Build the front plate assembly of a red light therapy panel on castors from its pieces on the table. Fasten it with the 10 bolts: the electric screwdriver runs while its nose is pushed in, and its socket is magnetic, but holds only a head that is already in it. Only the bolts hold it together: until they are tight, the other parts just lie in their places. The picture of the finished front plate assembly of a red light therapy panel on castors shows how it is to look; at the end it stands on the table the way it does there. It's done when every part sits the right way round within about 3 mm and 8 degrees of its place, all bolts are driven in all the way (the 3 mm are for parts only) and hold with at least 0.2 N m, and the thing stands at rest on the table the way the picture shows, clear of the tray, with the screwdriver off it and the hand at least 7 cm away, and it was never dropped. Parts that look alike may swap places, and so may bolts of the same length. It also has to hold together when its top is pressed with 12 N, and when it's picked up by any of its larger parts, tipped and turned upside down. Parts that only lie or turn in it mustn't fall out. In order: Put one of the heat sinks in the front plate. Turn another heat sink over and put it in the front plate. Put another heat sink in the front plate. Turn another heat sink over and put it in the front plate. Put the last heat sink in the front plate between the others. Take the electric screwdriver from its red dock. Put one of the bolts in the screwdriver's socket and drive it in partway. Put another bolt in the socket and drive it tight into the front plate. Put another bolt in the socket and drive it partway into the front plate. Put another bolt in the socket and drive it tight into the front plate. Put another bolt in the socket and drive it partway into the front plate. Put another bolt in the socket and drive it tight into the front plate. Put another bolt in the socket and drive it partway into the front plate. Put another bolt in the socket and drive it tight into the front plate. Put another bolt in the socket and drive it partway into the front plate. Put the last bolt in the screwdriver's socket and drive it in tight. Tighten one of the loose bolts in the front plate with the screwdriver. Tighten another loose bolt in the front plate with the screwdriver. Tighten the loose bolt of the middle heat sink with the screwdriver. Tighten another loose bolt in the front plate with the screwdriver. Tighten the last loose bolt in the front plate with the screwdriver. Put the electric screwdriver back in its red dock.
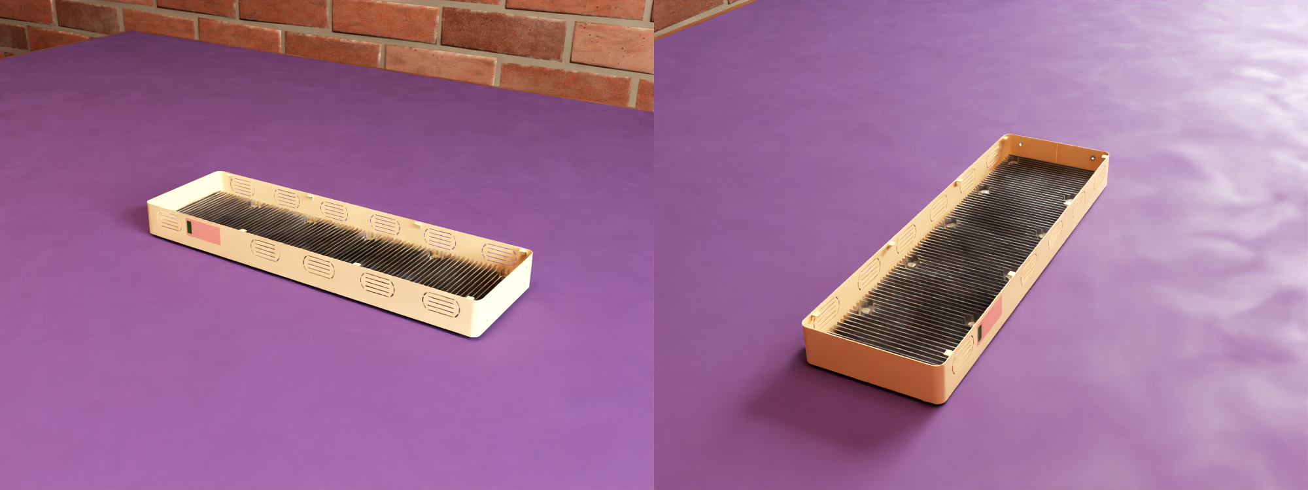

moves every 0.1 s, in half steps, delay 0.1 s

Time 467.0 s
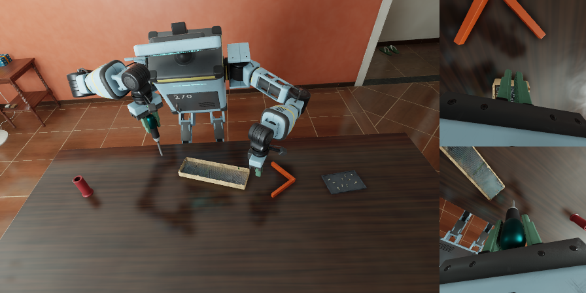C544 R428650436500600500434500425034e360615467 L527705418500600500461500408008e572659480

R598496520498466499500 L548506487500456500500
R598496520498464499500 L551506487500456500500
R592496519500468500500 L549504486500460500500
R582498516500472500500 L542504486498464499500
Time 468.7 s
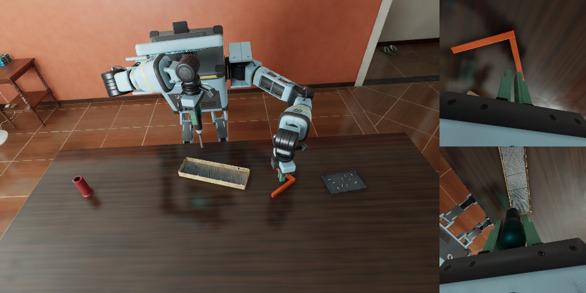C544 R469650443500600500473500404034e395613463 L549706412501600501517500401008e577659483

B499525501
B499528501
B499531500
B500533500
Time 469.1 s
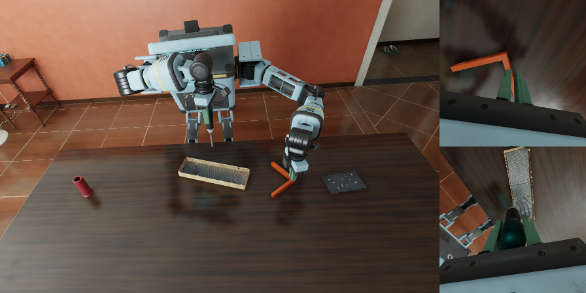C544 R481650444500600500474500404034e406613463 L561706412501600501517500402008e588659483

B500535500
B499536500
B499536500
B499535501
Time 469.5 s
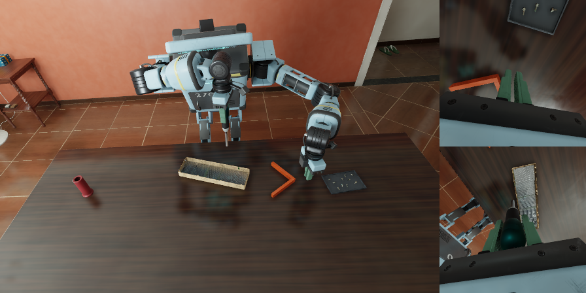C544 R496650444500600500474500404034e422613463 L577707412500600501517501402008e603659484

B499534501
B500532500
B500528500
B499524500
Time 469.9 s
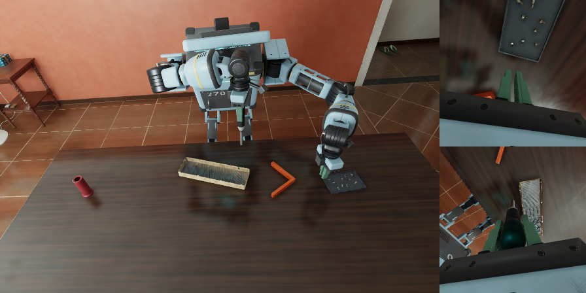C544 R511650444500600500474500404034e437613464 L592707413500600501517500402008e618659484

B499520500
B500516500
B500512501
B500507500
